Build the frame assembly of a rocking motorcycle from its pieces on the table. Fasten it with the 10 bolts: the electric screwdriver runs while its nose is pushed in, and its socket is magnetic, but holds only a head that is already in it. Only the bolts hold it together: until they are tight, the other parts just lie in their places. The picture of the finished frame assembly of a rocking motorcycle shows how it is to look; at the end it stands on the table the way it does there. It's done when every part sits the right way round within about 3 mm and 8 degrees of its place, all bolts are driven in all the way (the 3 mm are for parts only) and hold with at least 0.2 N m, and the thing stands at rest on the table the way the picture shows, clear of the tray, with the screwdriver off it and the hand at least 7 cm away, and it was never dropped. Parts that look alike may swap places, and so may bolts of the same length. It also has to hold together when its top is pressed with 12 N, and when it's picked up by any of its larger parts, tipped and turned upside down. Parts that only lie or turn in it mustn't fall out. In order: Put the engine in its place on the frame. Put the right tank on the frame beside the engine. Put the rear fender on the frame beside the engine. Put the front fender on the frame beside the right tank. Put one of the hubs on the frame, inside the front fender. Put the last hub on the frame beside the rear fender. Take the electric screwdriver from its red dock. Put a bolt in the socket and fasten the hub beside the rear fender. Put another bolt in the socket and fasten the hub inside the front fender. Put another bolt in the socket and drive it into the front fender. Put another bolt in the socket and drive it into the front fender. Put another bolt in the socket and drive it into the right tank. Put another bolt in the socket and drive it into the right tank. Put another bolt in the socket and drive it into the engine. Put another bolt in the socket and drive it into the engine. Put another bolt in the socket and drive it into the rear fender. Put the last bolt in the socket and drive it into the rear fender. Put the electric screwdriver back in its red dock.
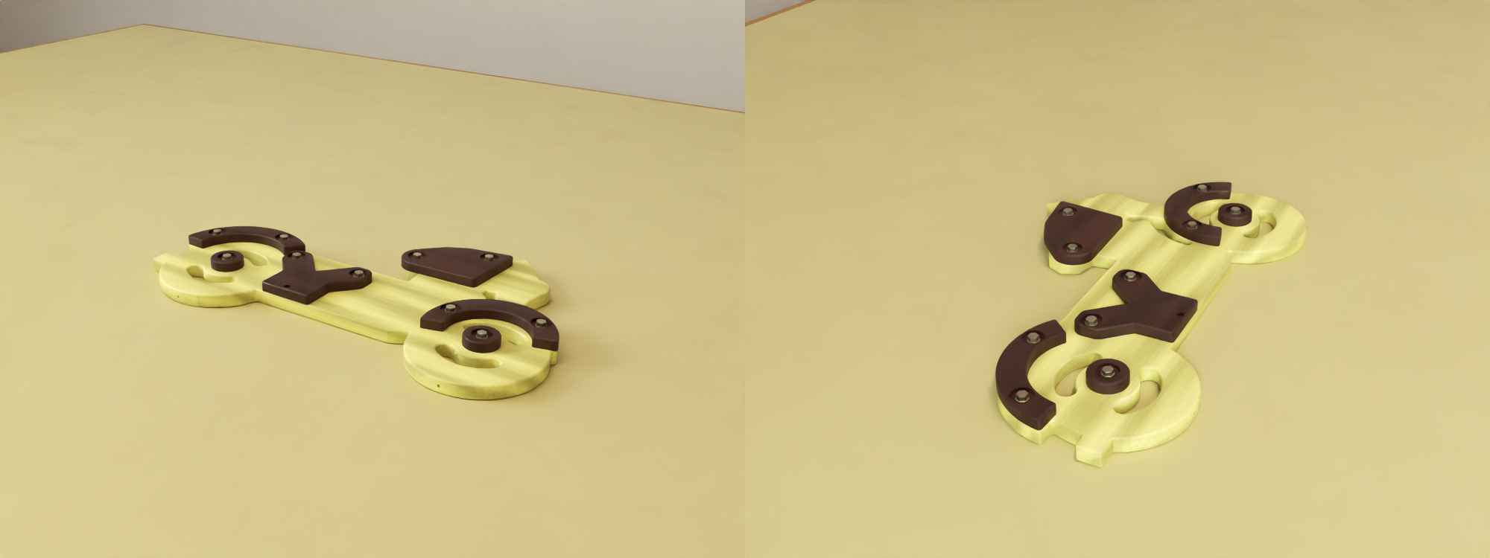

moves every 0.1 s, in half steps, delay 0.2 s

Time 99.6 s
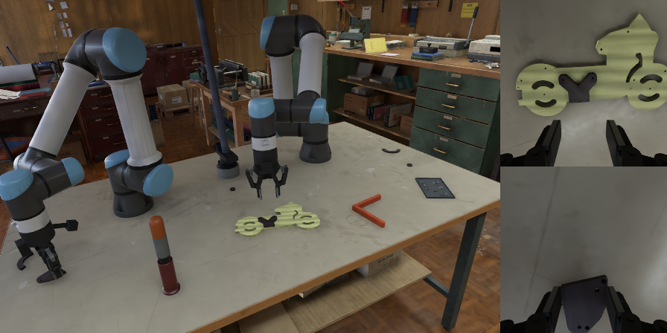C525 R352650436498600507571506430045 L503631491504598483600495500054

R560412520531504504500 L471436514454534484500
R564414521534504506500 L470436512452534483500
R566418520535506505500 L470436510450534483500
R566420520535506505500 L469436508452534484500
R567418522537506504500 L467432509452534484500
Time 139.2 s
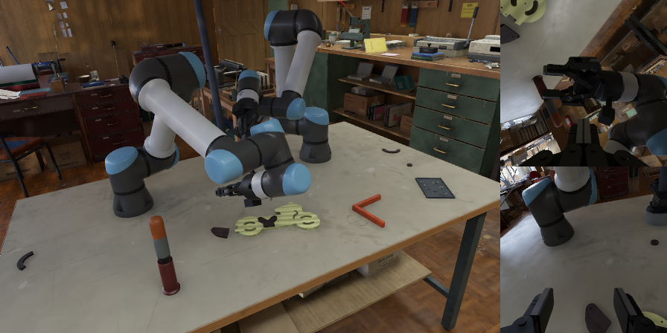C525 R472623478434547558573524564061 L488593501493549413579450465000

R484524508475470445500
R484524508475470445500
R485524507477470444500
R485526507478470446500
R485528507478470446500
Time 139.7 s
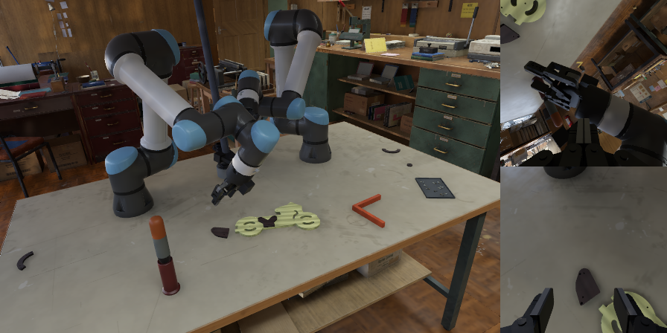C525 R468630480454584529560505580061 L488593501493549413579450465000

R487530506478472448500
R489530506480474454500
R493526504484480465500
R497522503489488474500
R501514502495492485500
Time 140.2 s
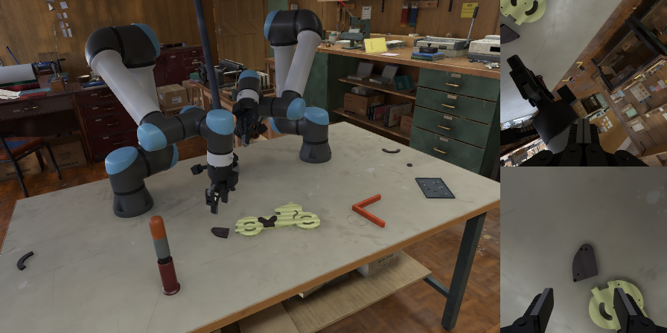C525 R465639481493600503537500593061 L488593501493549413579450465000

hold
R500502500499500498500
hold
hold
hold
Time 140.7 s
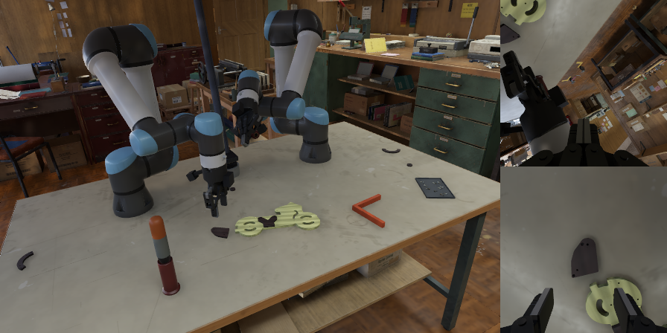C525 R464640481500600500534500594061 L488593501493549413579450465000

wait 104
R500502500
R502514499
R503532501
R503554501498498501500
R504568501
R503568501
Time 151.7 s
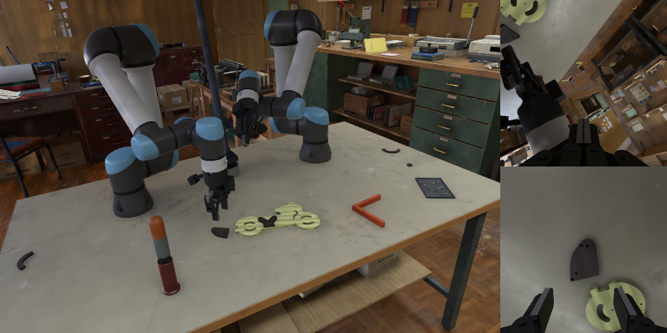C525 R465647481500600500533500594061 L488593501493549413579450465000

R503556501
R501538502
R501522502
R502514499
R502512499499500498500
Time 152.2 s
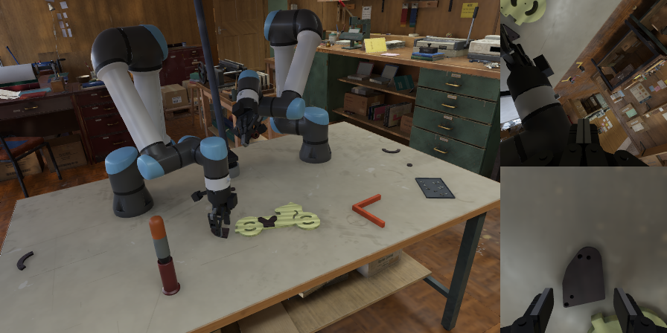C525 R465660482499600500533500594061 L488593501493549413579450465000

R500508500
hold
hold
R500500500500500500460
R500500500500500500460
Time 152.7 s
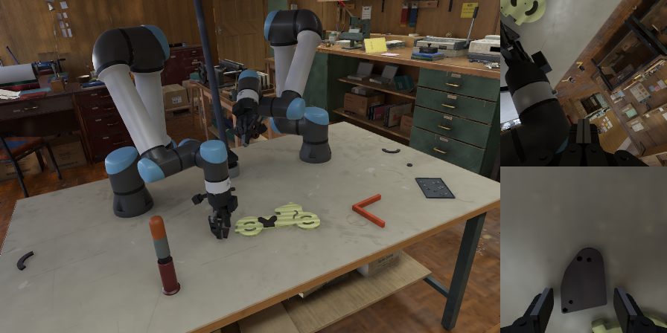C525 R466662482500600500533500594061 L488593501493549413579450465000

R500500500500500500460
R500500500500500500490
R500500500500500500490
R500500500500500500490
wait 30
R500494500 L497500497501498502500
R498480501504500499500 L489500487501494510500
R503464501516498497500 L487506473503488520540
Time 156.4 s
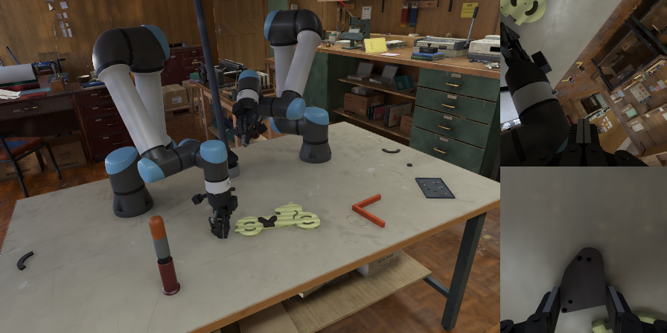C525 R466661482500600500533500594045 L488593501493549413580451466000

R507448502533496493500 L489518461504482530540
R513438500547496488500 L494520458502482531540
R516438499554494486500 L497518467500490519540
R518442498559494486500 L497510480500496506536
R520448497561494486500
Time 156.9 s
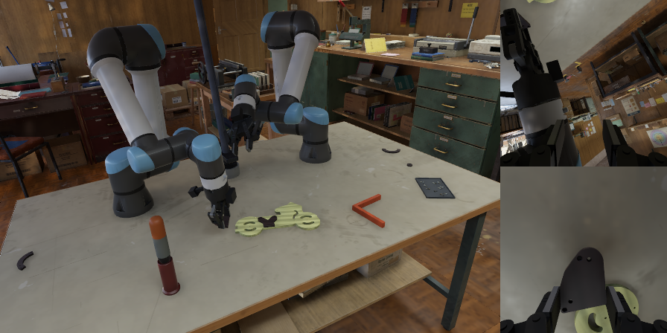C525 R468648482508595529528470591045 L485596492494550414592470476065

R521450495561494486500 L499502498
R521452495561494486500
R523454492560494484500
R523456492560494484500
R523456494561494486500
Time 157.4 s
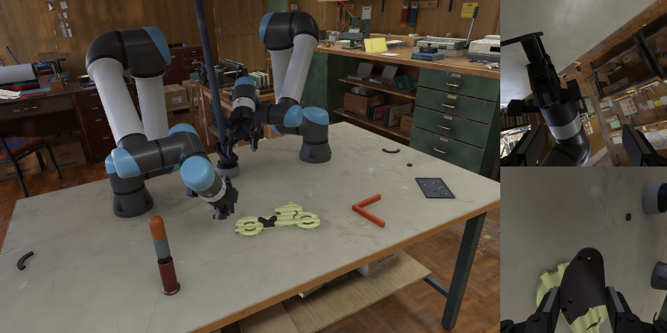C525 R473635481517567573516425565045 L485597491494550414592470476076

R525456492563492485500
R525456492563492485500
R525456492563494485500
R525454494560494484500
R526452495560494484500
